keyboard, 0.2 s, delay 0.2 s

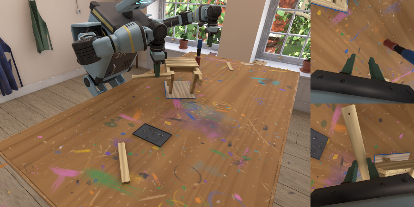R 14 363 924, 1 99 11, -21 -11 97, 27. L 383 329 1401, 0 100 0, -1 0 100, 38. Base. Camera 563, 1 50 86, 100 -2 0

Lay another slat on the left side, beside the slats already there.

R> d31 r8 w30 i1 e2 x27
